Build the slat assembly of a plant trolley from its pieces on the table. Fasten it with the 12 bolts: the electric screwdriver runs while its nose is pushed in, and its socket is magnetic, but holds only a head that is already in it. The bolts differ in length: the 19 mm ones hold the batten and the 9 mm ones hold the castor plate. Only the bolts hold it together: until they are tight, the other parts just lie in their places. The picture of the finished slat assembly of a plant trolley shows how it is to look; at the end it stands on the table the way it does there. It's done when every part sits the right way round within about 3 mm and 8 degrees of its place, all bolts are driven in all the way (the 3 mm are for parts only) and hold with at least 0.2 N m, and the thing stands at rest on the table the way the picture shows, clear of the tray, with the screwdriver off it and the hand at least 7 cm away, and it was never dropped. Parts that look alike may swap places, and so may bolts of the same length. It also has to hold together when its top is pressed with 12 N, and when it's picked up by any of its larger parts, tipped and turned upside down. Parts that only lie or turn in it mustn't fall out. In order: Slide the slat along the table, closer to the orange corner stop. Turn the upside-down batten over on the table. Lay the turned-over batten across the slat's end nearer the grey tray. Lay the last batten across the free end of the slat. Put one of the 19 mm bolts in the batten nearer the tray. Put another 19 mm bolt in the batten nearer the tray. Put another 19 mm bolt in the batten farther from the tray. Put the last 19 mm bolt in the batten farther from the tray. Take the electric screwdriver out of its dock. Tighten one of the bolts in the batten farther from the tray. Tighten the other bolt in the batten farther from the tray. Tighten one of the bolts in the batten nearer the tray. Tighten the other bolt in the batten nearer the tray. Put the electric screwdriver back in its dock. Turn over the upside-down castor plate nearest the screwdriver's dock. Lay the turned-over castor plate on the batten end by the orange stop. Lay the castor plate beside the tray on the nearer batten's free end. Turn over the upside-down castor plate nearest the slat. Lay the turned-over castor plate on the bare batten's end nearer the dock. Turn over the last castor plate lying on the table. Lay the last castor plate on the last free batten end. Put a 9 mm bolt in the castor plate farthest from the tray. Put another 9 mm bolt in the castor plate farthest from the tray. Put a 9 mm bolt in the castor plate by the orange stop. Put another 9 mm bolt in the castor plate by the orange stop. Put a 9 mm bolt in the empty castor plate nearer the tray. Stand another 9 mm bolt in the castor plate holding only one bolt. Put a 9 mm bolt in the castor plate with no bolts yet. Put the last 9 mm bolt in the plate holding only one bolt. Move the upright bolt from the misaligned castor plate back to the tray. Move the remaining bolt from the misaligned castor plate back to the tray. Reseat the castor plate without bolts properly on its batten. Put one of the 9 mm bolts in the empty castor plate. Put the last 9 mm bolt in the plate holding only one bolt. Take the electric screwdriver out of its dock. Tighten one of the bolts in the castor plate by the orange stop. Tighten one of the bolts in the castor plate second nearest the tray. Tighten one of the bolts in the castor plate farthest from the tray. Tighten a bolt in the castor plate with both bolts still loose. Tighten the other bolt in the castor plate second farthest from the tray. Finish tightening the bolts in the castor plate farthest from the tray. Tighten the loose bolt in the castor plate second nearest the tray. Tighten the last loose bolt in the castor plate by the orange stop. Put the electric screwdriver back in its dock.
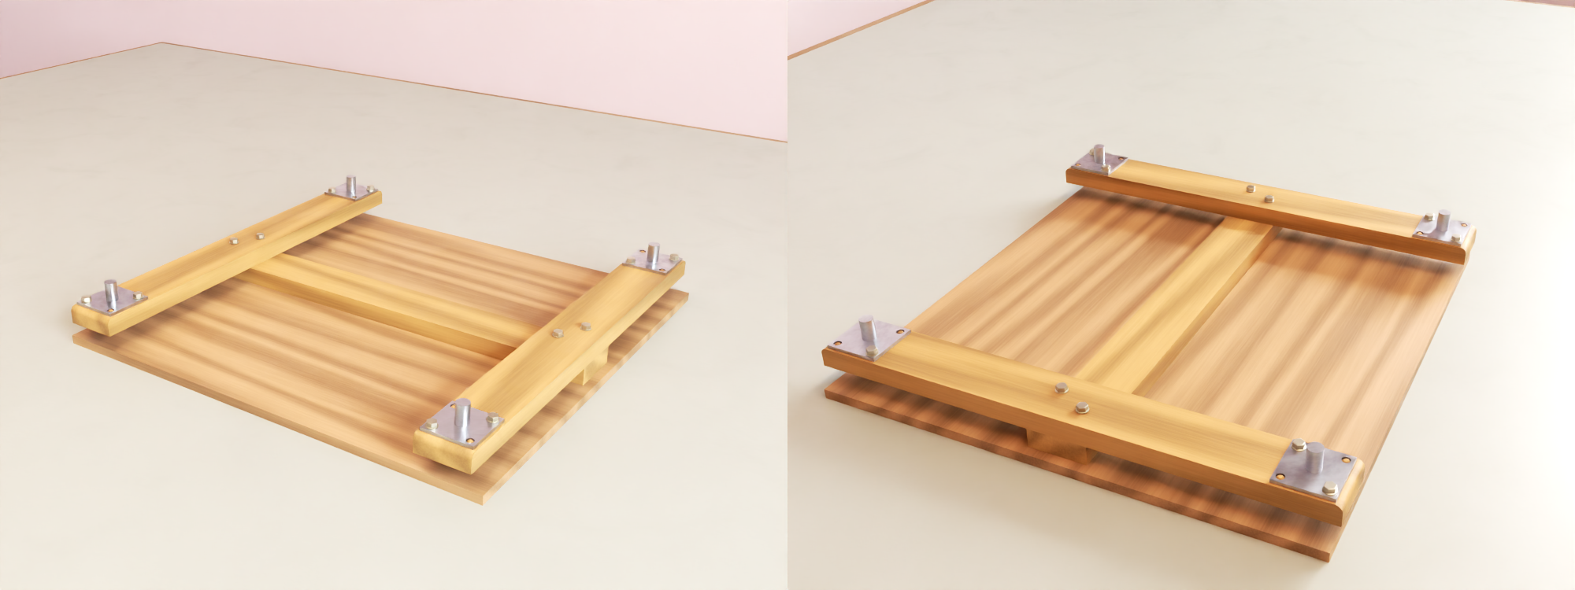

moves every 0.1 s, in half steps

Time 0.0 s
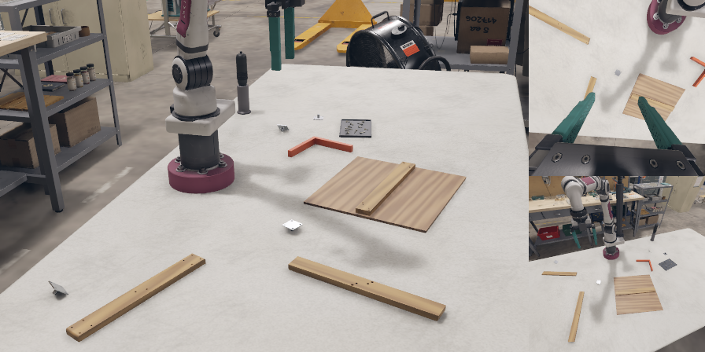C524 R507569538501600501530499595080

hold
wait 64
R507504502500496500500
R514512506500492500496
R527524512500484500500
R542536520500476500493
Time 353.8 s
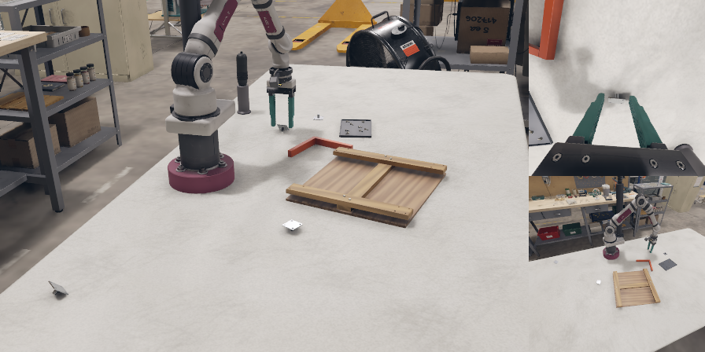C524 R507658694499600500406499535045

hold
hold
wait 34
R500500500500500500460
R500500500500500500460
R500500500500500500460
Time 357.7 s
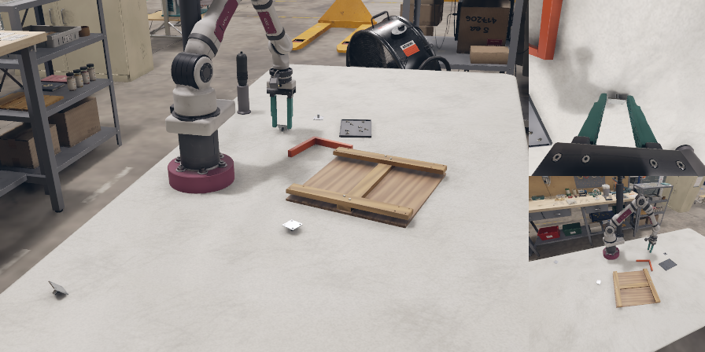C524 R507658694499600500406499535031

R500500500500500500468
hold
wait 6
R500498500498504501500
R500494500495510504500
R498490501489518506500
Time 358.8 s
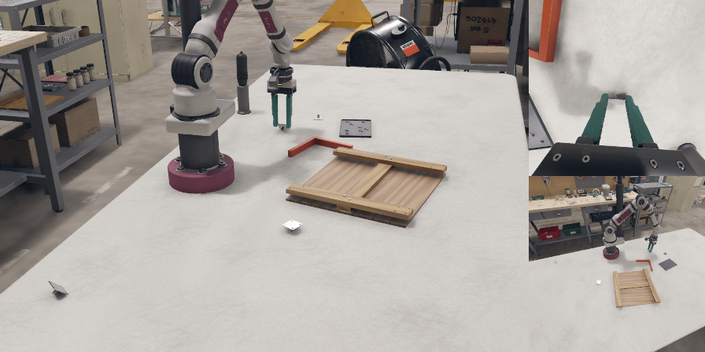C524 R507657694497600498408499540031

R498488501484526509500
R498488501481534512500
R498488501480540515500
R498492501480542517500
R499496503481540519500
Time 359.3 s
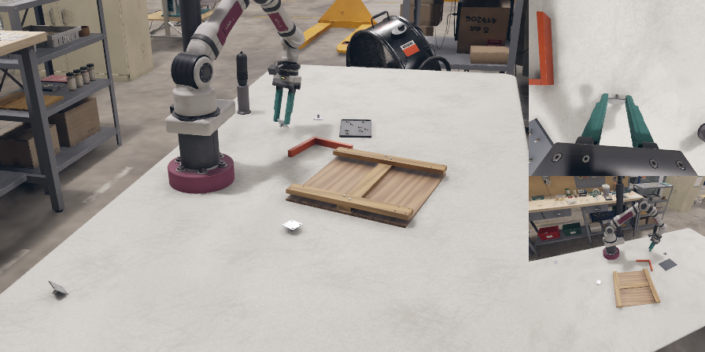C524 R507654694481597483427498568031

R499498503483540518500
R497498503483542520500
R497498503486542523500
R497500503487540525500
R497502503489540524500
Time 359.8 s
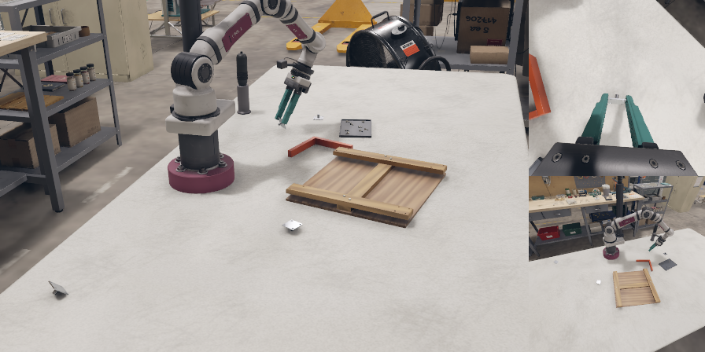C524 R506654695455587481458498591031

R497502503491542524500
R497500503493542525500
R497500503496542526500
R497502503498542526500
R497502505498540526500
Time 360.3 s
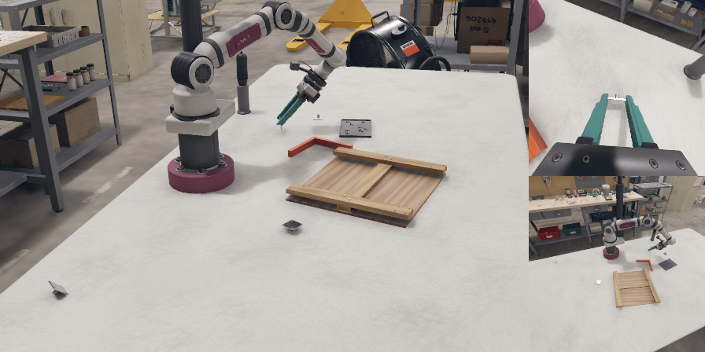C524 R505654696432573498496498600031

R497502505500540527500
R499502504502542527500
R499502503505540523500
R499502503505534522500
R499502503504526518500
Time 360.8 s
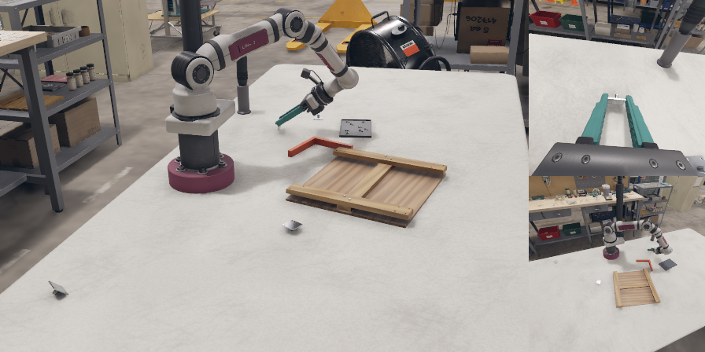C524 R504654697421556525530499595031

R501502502504518511500
hold
hold
R500500500500500500500
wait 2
R500500500500500500508
R500502500
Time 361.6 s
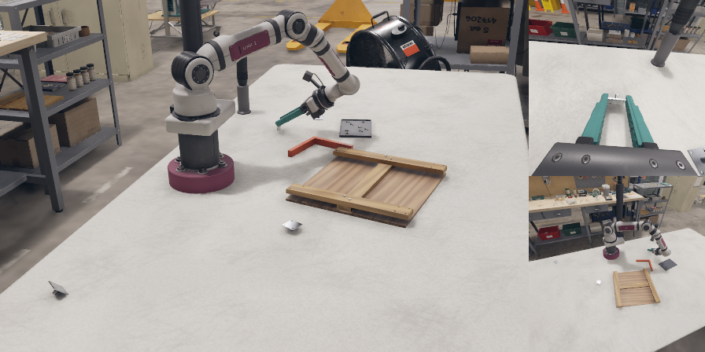C524 R505655698421553531536499593031

hold
R499504498
R500506500499500496500
R502506499495500491500
R504504499493500485500
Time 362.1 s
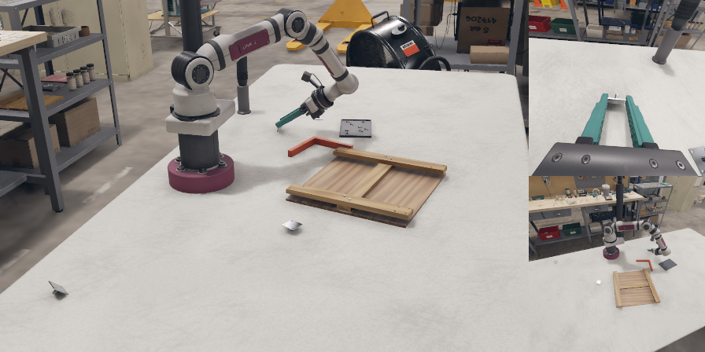C524 R505656697423557530536499593032

R507506496491500478500
R510506497489500472500
R510508497488500470500
R510506497488498470500
R510508497488498470500
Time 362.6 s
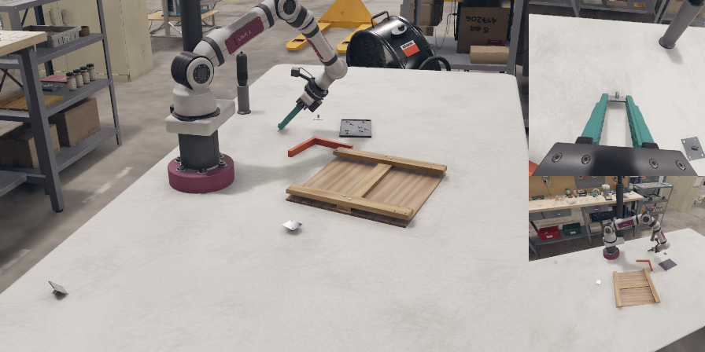C524 R507658697440577523535499594031

R510508497488500468500
R510510497488500468500
R507510496486500469500
R505508496487500471500
R504508499488500470500
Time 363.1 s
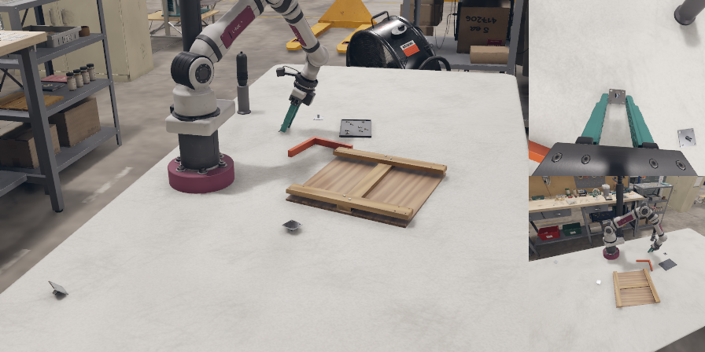C524 R509660696465592514536499593032

R504508499489498472500
R504506499490498474500
R502504499491500480500
R500502500493500485500
R500502500498500492500
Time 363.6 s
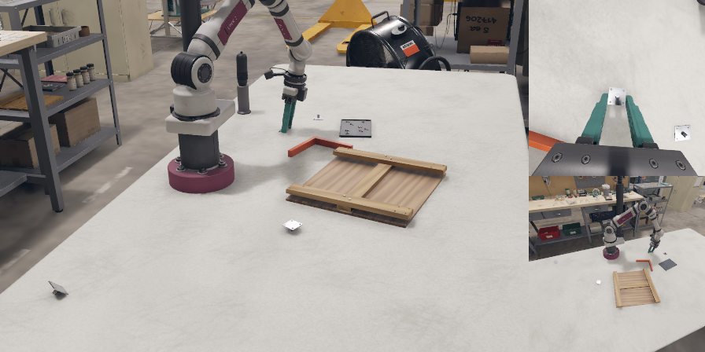C524 R510661695484598507535499594032

hold
hold
hold
hold
R498502501500500500520
hold
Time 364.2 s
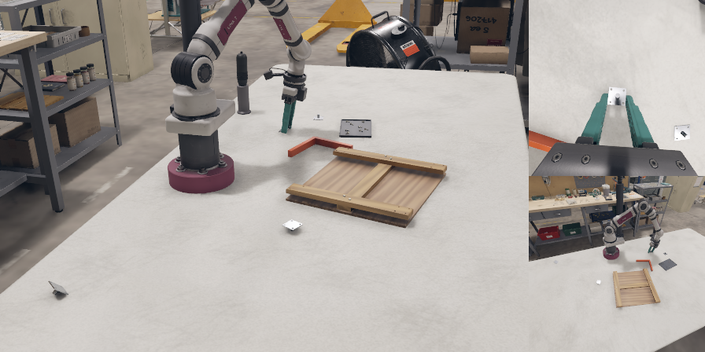C524 R510661695484598507535499594036

hold
hold
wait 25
R502494499
R502488499500500500503
R499480498499498498500
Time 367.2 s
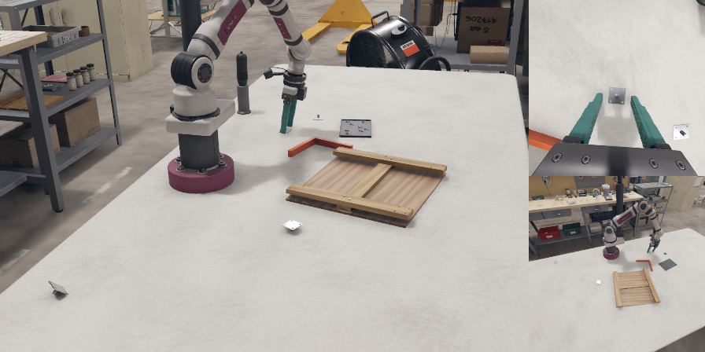C524 R510660695484598508535499594052

R497474499499494498491
R498476501499484496500
R498482501498472492477
R498490501498460488500
R499498503500452485491
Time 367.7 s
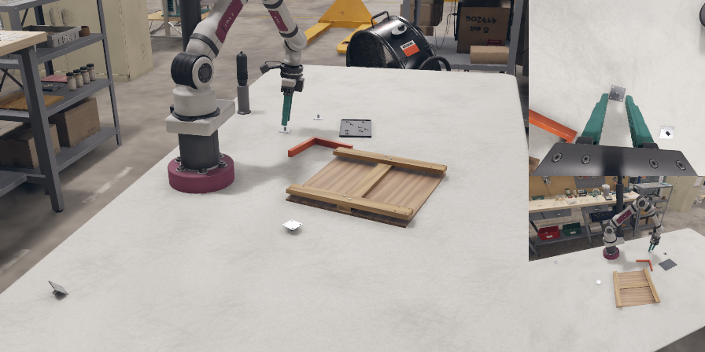C524 R510655695489599504516498599032

R497506503499452484500
R499510503498456486500
R498512501499466490500
R498518501500478494500
R497520499499488496500
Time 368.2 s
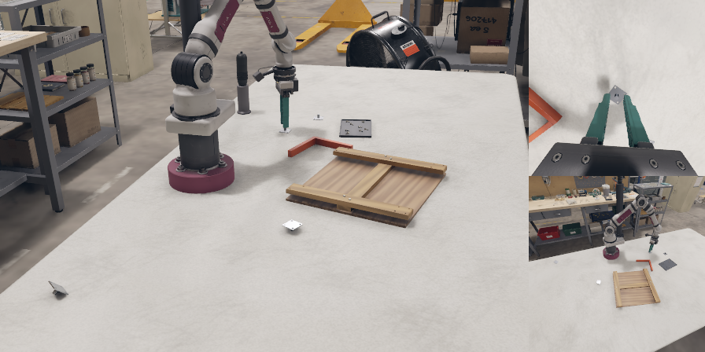C524 R509658696499600501481499598024

R499518498499496498503
R500516500
R500512500
R500506500500500500495
R500504500
